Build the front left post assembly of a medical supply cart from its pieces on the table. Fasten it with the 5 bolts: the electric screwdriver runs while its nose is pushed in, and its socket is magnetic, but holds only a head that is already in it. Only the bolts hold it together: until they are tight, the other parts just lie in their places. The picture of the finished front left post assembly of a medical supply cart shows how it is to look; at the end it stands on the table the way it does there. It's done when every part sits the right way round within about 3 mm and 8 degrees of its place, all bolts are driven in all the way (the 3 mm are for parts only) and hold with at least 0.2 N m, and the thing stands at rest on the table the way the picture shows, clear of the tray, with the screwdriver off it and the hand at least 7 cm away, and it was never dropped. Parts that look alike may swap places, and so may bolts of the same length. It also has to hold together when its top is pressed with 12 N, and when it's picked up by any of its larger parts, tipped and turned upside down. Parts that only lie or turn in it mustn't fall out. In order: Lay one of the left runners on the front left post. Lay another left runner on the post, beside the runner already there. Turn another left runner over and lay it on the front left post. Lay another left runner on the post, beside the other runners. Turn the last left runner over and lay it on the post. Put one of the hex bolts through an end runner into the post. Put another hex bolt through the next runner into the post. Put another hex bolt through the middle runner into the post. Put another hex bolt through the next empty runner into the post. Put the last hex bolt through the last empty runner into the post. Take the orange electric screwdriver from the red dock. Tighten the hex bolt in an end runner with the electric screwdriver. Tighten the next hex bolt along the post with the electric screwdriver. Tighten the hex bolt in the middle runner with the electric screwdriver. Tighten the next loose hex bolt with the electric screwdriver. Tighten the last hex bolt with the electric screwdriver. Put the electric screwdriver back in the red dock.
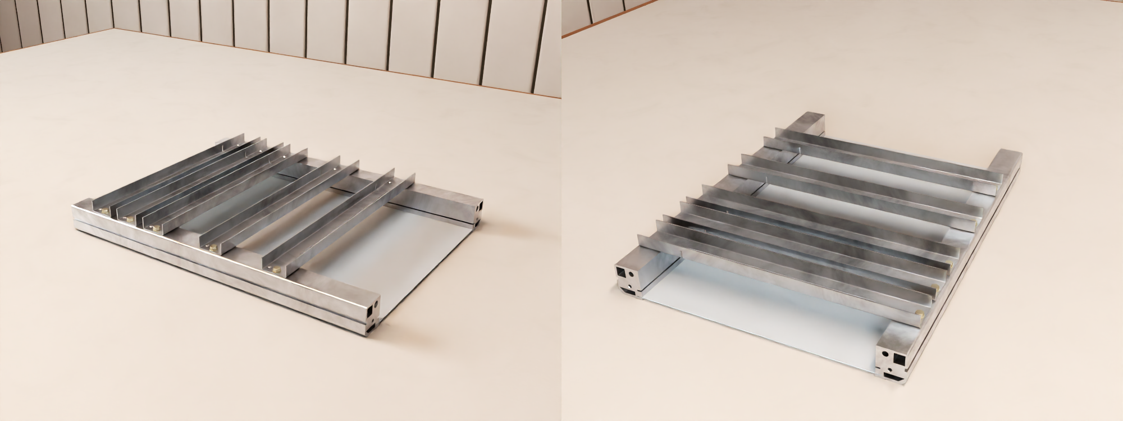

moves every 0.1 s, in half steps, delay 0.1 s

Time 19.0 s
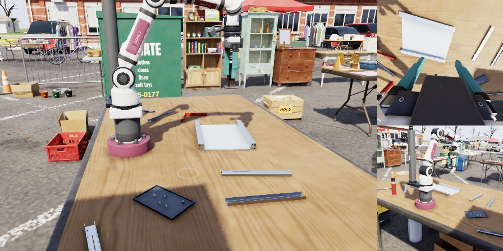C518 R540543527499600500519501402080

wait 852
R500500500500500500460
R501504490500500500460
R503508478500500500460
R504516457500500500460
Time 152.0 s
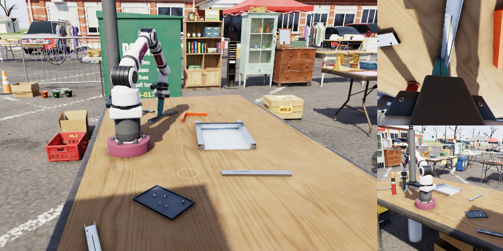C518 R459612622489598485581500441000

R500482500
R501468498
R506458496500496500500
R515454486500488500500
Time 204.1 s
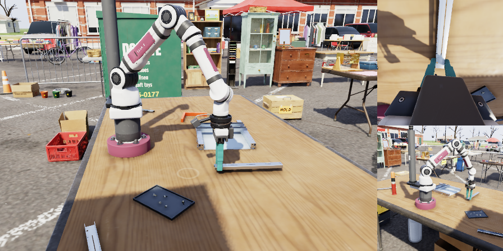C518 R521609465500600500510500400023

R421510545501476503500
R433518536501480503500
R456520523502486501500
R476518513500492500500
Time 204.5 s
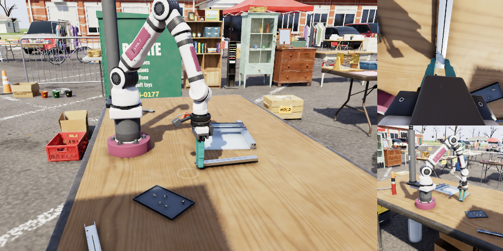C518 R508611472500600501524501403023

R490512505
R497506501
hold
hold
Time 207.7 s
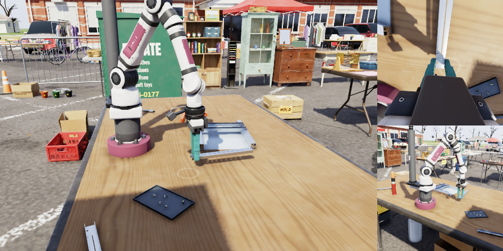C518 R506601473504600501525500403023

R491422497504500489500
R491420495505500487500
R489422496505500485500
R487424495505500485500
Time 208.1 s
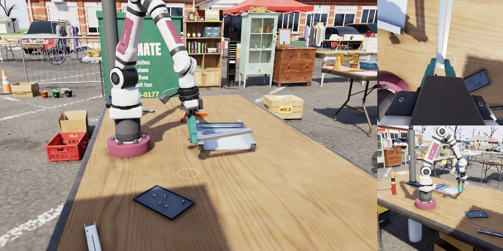C518 R504584472513599504525500403023

R485424495506500483500
R485422495506500483500
R484424497506502483500
R489432496503500492500
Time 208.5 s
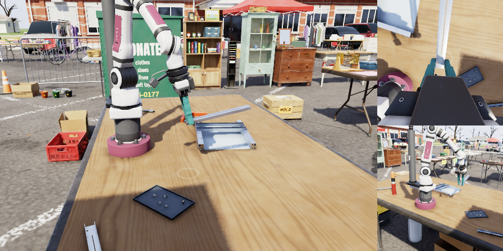C518 R500568471526596507526501403023

R499446497500500506500
R514466503495500528500
R529486508491500545500
R541498510487500557500
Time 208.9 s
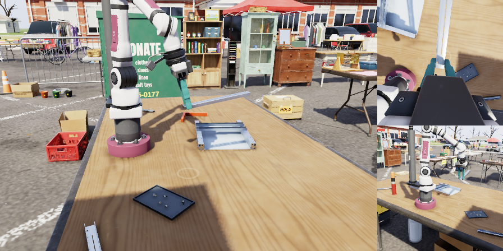C518 R501558471514599505525501403023

R545500509484500558500
R539500509485500550508
R531502509489500538500
R520502505494500523500
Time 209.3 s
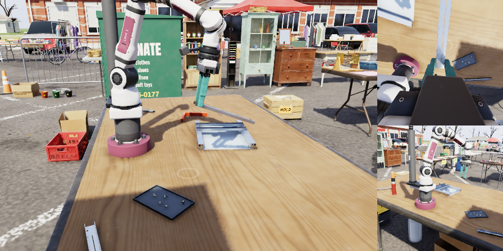C518 R510558473475597493525500403023

hold
hold
hold
hold
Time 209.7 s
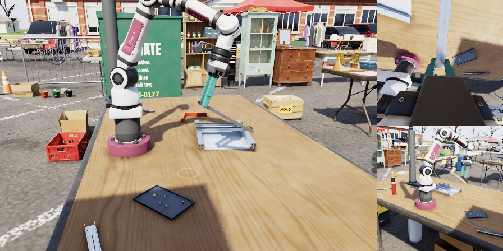C518 R512558474468594492525500403023

hold
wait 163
R500500500501500498509
R496498499503500492500
R488498498505500487500
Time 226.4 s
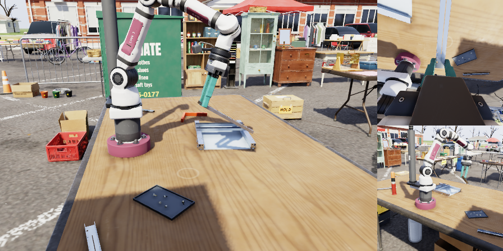C518 R511558474471596493525500403024

R480498495506500477500
R477498492509500469500
R475496492510500465500
R475496493508500465500
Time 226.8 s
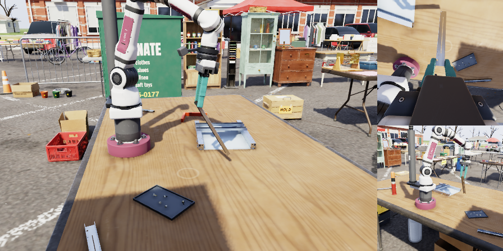C518 R507558472491600499525501403023

R474498495508500465500
R474498495510500465500
R474498495510500465500
R477498494507500468500
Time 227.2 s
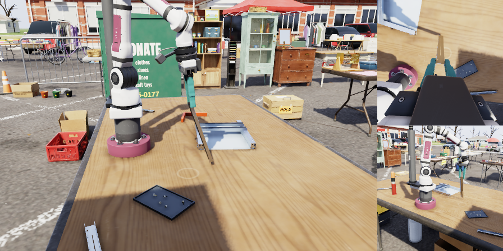C518 R501557471518598506525502403024

R480498495504500476500
R486500497503500484500
R492500497503500492500
hold
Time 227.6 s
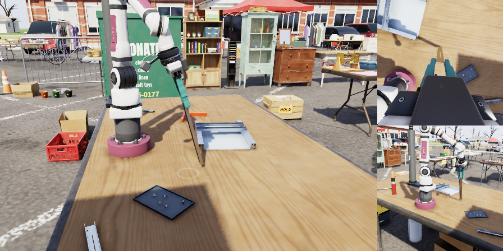C518 R498557470531595509525501403023

R500500500500500500500
hold
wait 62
R504500501499500504500
R511500504498500512500
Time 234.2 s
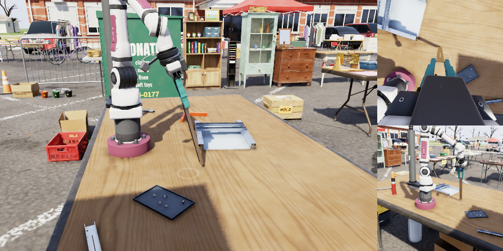C518 R498557470531595509525501403023

R521498507494500523500
R533498509492500535500
R541498510489500545500
R544498509488500547500
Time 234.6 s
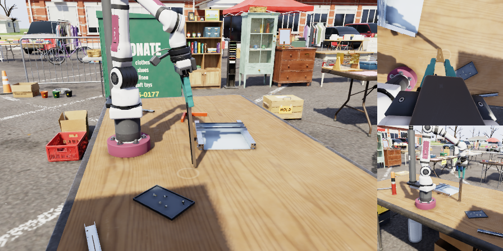C518 R503557472509600504525501403024

R540498507489500543500
R532500507491500533500
R521500505495500521500
R509500503499500510500
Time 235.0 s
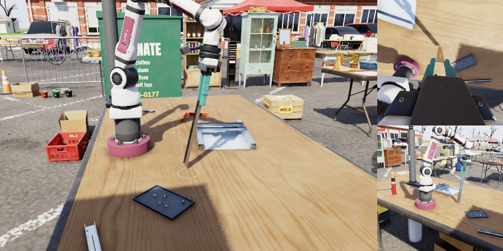C518 R512557474479598495525501403023

hold
hold
hold
hold
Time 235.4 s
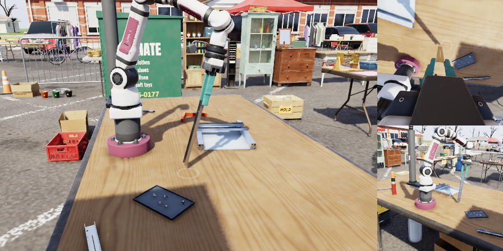C518 R512557474478597495525501403023

hold
hold
hold
R500500500499500502500
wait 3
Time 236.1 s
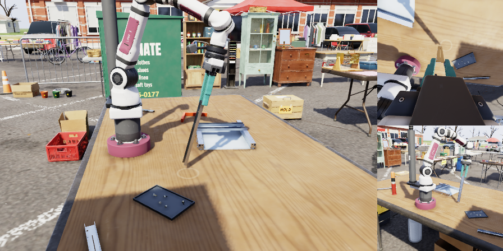C518 R512557474477597495525501403023

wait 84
R506506502
R513516505
R535524510
R559528514
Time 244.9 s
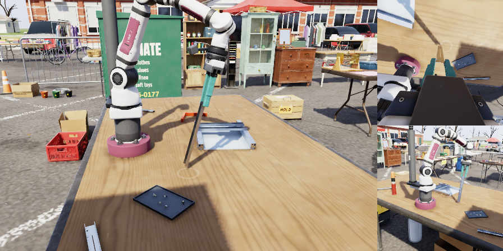C518 R514559475477597495525501403023

R576530518501500498500
R584532521499500496500
R584538521501500492500
R579546521502500488500
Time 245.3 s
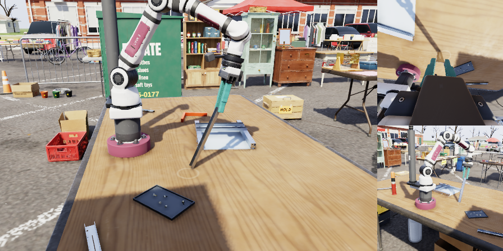C518 R530565479477597495525501403024

R576556520503500484500
R572564518503500484500
R564572516503500484500
R557576511503500484500
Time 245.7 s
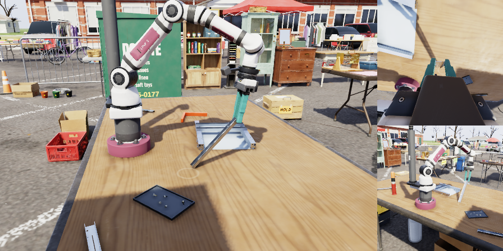C518 R545578483485599497525501403024

R552578509503500484500
R545580509503500484500
R535576508503500486500
R525570507502500488500
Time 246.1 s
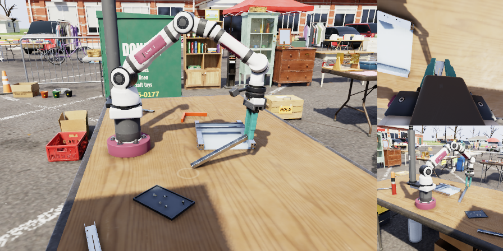C518 R556596485495600499525501403024

R517562506
R511552504502500494500
R508540503
R506530502
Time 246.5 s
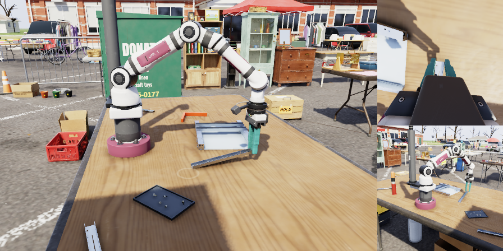C518 R558608486499600501525501403024

R504524501
R503520499
R501518498
R500514500
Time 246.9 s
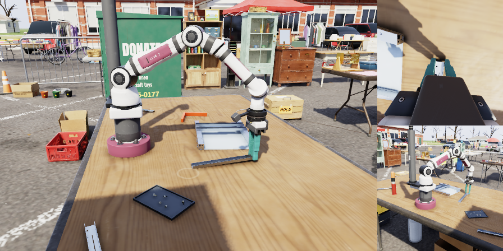C518 R559612486499600501525501403024

R500508500
hold
hold
hold
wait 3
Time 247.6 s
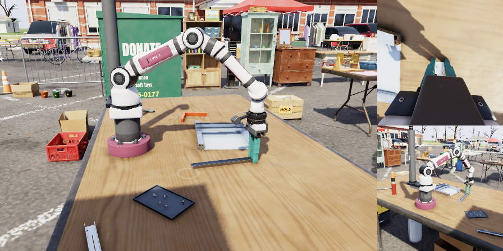C518 R559613486499600501525501403023

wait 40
R500502500500500500515
R500502500500500500508
hold
R500500500
hold
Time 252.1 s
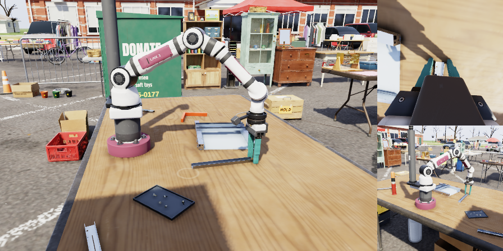C518 R559613486499600501525501403031

hold
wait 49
R500494500
R497486501
R488474498
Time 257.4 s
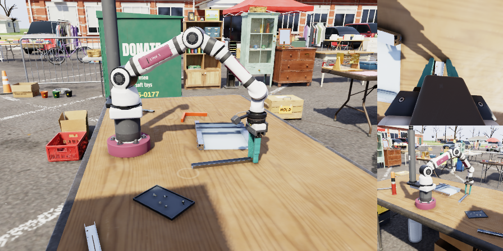C518 R559612486499600501525501403031

R475464493501500498480
R454460493502500494500
R434462490501500492500
R416466486501500490500
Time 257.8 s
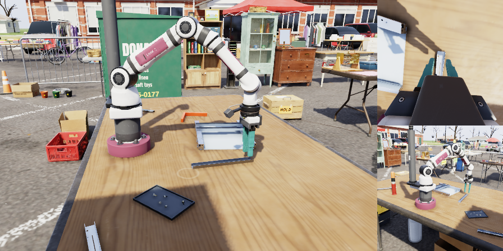C518 R549604484504600501525500403016

R406474484503500491500
R400484482503500491500
R402494483503500491500
R416508486503500492500
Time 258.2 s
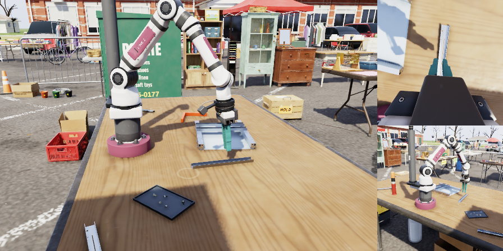C518 R530600481513599504525500403011

R434518490502500494500
R458526494
R478528497500500500500
R492524499
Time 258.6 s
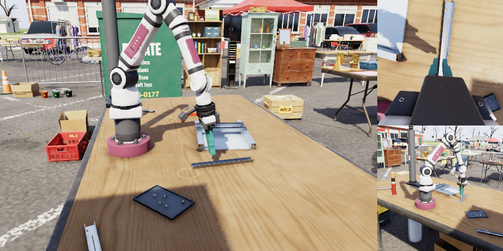C518 R520605479516599505525501403011

R498516499
R500508500
hold
hold
